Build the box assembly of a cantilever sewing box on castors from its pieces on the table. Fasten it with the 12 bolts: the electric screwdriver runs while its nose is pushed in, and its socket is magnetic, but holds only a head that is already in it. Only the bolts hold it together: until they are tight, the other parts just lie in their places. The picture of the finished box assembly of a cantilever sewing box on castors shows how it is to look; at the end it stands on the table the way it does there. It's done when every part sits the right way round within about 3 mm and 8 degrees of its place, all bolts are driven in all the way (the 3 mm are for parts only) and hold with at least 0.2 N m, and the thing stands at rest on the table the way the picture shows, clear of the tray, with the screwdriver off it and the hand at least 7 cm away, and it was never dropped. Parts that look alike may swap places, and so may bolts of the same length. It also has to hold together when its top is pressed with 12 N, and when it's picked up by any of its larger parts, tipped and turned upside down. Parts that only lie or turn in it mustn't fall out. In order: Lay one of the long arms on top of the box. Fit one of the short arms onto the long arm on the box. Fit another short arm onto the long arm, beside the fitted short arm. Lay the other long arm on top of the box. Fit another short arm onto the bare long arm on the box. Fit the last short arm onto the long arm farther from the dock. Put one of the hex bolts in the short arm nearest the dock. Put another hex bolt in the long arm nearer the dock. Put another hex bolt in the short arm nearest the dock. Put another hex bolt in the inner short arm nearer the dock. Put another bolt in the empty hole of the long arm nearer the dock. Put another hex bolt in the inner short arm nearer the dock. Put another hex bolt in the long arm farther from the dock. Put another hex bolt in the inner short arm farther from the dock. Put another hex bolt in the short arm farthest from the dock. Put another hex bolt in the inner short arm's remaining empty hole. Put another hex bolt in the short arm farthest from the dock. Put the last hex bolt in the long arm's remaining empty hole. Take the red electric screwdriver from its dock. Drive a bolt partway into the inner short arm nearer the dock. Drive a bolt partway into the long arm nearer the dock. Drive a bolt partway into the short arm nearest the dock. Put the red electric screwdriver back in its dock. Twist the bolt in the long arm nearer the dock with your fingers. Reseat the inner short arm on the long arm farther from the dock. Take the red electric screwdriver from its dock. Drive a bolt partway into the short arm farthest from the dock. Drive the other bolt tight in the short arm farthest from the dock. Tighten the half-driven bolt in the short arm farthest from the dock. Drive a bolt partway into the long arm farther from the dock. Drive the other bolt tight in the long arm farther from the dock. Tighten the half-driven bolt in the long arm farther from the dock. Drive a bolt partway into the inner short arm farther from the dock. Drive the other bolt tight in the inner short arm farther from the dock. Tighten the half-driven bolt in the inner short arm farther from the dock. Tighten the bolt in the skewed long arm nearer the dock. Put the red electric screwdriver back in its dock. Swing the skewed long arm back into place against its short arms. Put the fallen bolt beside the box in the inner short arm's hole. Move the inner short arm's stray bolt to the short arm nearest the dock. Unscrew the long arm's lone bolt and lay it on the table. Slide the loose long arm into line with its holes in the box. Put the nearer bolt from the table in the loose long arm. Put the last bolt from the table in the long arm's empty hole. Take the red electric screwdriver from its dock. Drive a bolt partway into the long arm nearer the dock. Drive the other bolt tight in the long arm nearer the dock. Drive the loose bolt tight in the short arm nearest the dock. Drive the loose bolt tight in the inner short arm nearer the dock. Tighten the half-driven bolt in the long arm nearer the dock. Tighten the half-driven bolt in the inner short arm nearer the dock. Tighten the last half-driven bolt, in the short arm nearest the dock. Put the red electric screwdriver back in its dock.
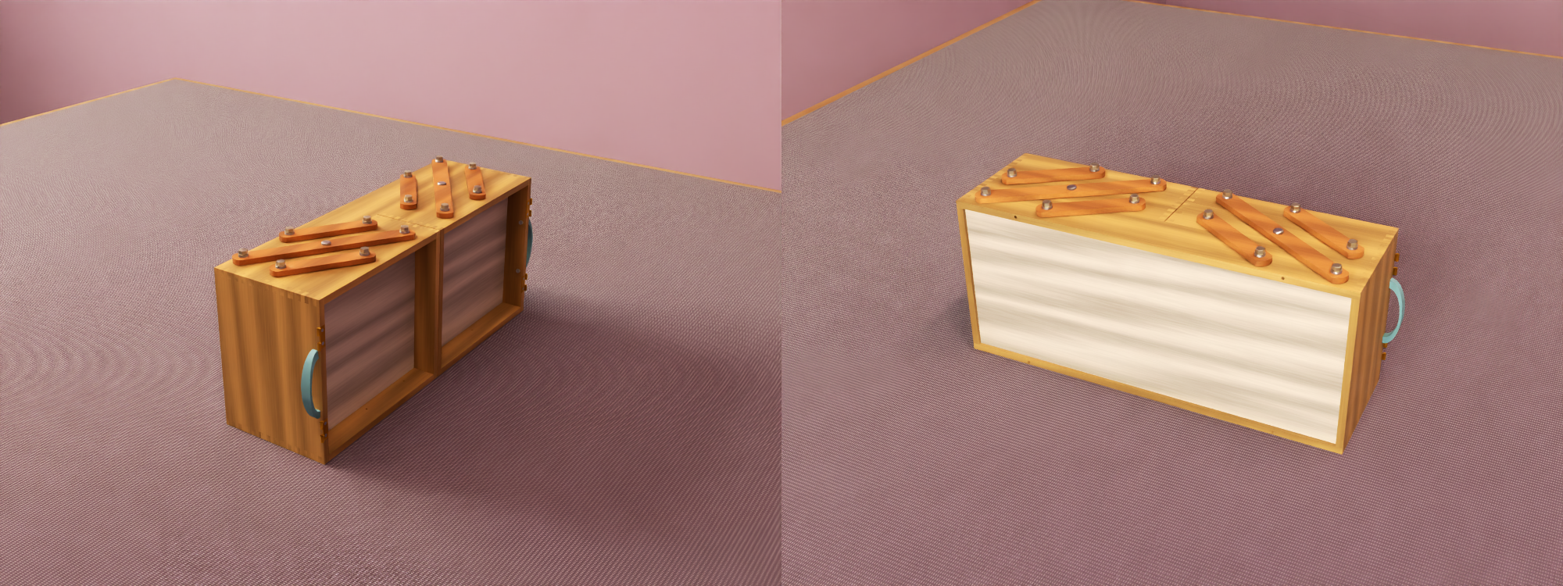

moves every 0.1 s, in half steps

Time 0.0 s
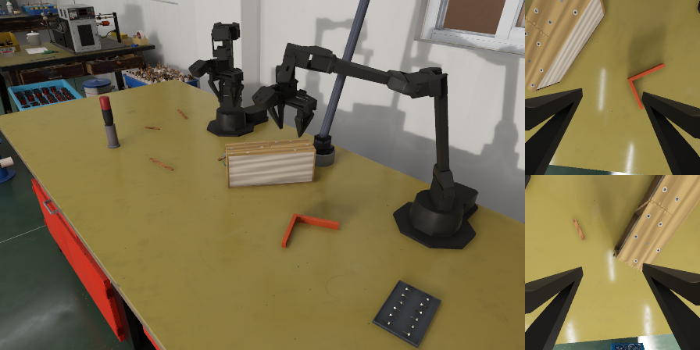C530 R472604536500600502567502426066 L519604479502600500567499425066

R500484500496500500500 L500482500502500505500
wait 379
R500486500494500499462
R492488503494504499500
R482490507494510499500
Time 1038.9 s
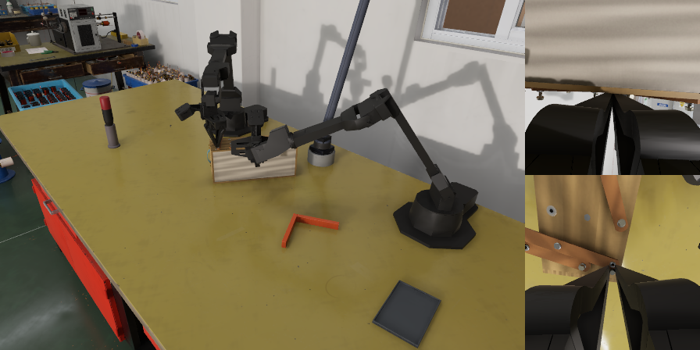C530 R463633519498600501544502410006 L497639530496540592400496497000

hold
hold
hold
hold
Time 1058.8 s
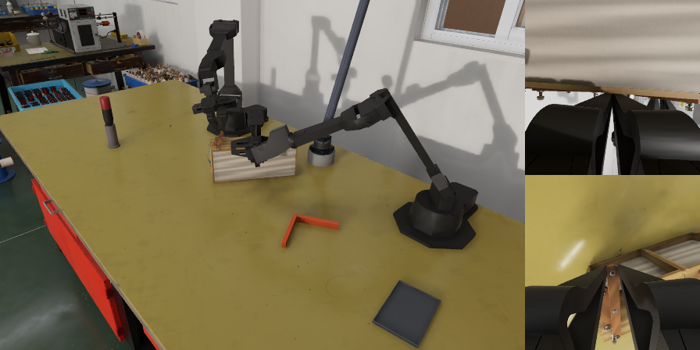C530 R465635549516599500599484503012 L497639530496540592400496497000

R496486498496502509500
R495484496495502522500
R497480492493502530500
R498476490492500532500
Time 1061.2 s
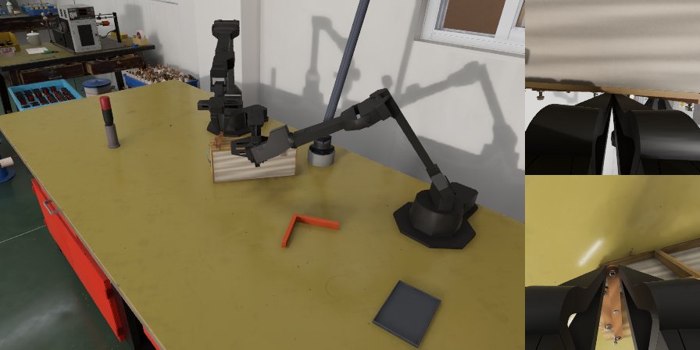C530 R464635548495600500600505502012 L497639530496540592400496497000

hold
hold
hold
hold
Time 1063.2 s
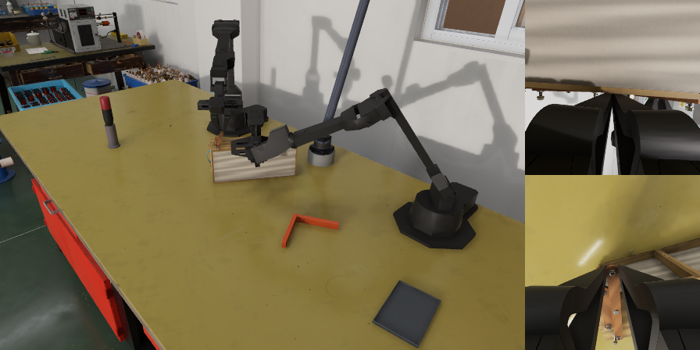C530 R464635548495600500600505502012 L497639530496540592400496497000

hold
hold
hold
hold
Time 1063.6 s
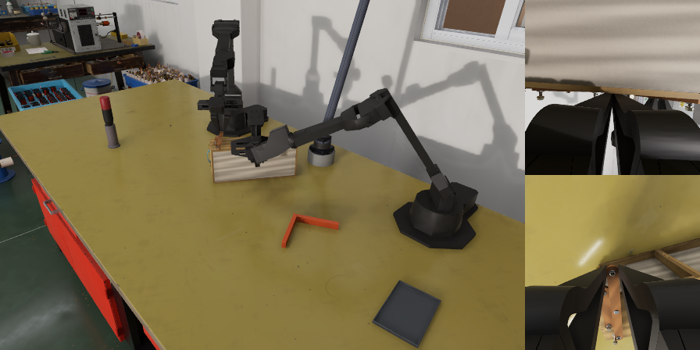C530 R464635548495600500600505502012 L497639530496540592400496497000

hold
hold
hold
hold
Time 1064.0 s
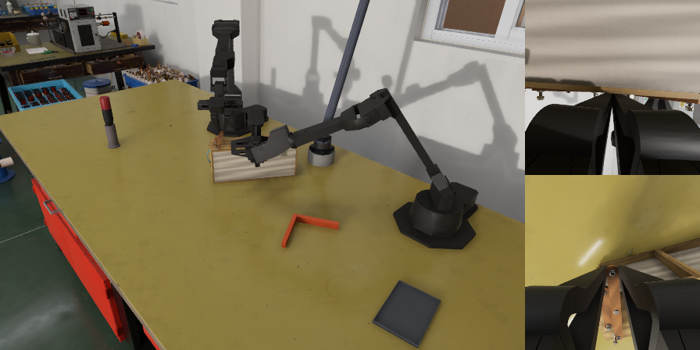C530 R464635548495600500600505502012 L497639530496540592400496497000

hold
hold
hold
hold
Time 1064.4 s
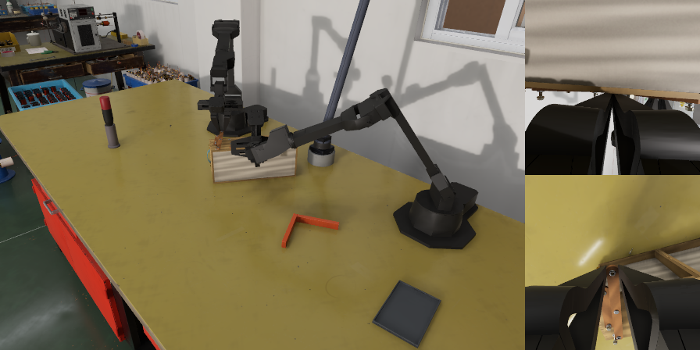C530 R464635548495600500600505502012 L497639530496540592400496497000

hold
hold
hold
hold
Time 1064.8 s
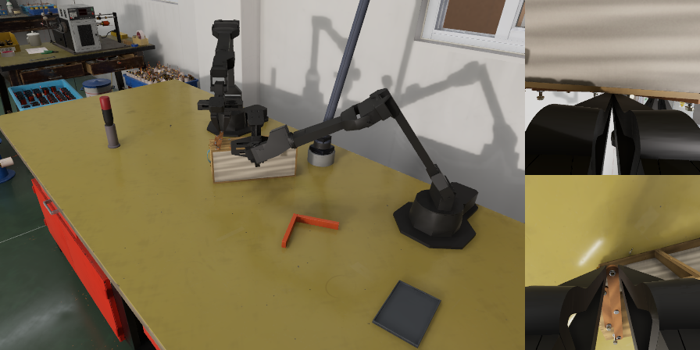C530 R464635548495600500600505502012 L497639530496540592400496497000

hold
hold
hold
hold
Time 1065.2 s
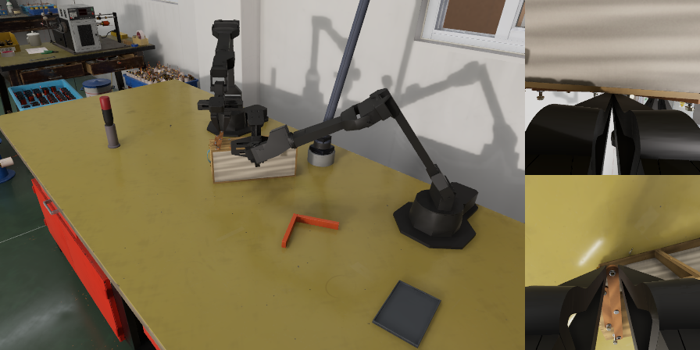C530 R464634548495600500600505502012 L497639530496540592400496497000

hold
hold
hold
hold
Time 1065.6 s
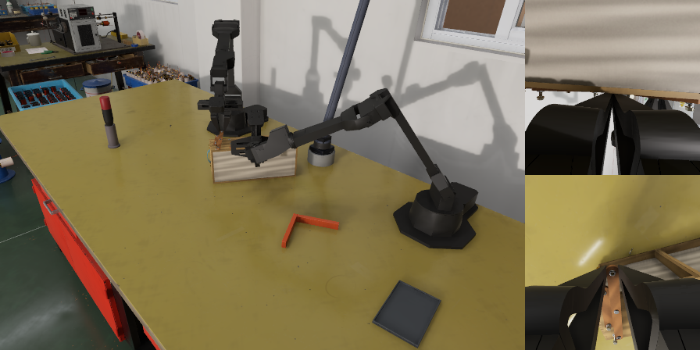C530 R464634548495600500600505502012 L497639530496540592400496497000

hold
hold
hold
hold
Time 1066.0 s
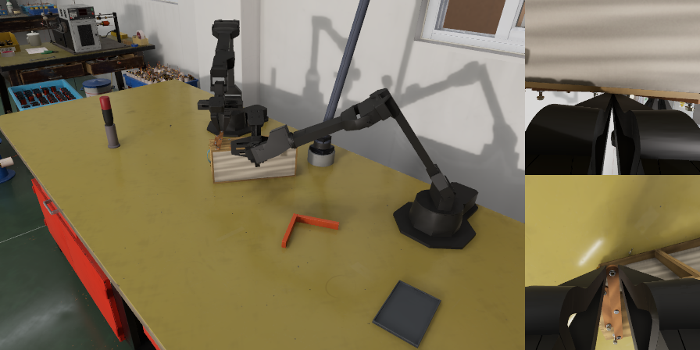C530 R464634548495600500600505502012 L497639530496540592400496497000

hold
hold
hold
hold
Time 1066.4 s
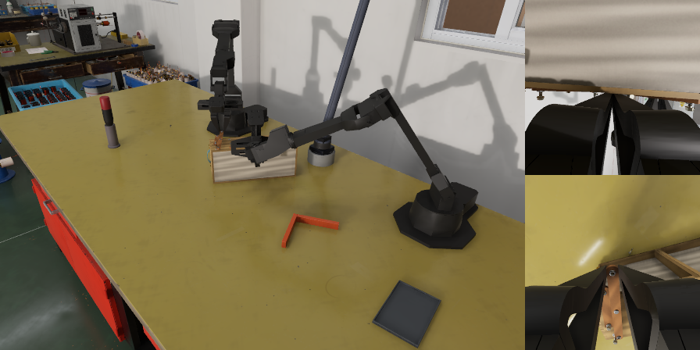C530 R464634548495600500600505502012 L497639530496540592400496497000

hold
hold
hold
hold
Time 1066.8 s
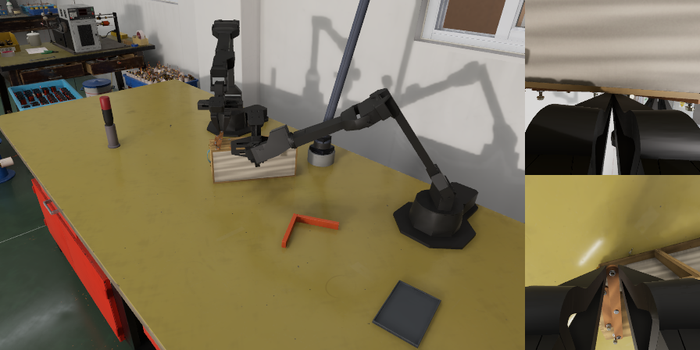C530 R465634548495600500600505502012 L497639530496540592400496497000

hold
hold
hold
hold
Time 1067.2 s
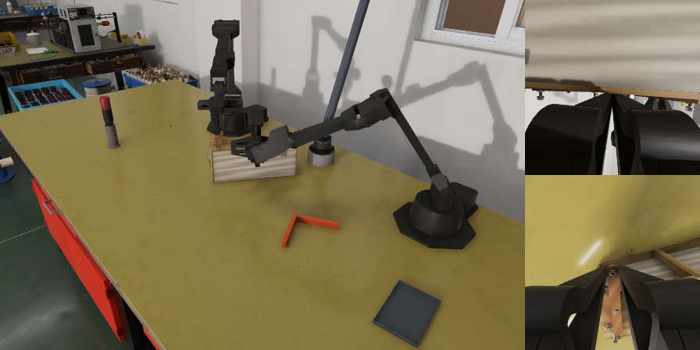C530 R465634548495600500600505502012 L497639530496540592400496497000

hold
hold
hold
hold
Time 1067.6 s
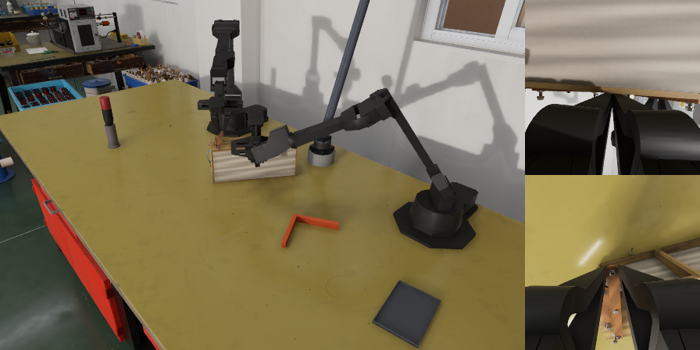C530 R465634548495600500600505502012 L497639530496540592400496497000

hold
hold
hold
hold
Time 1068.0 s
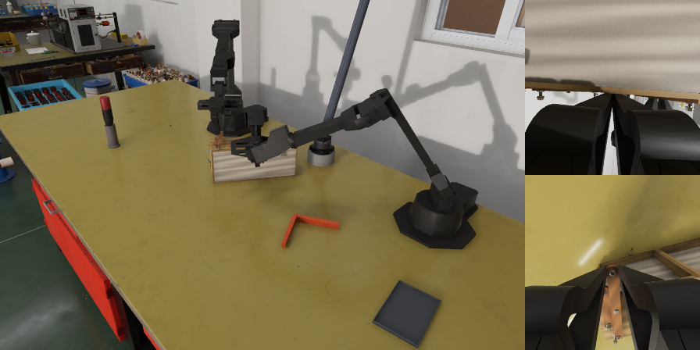C530 R465634548495600500600505502012 L497639530496540592400496497000

hold
hold
hold
hold
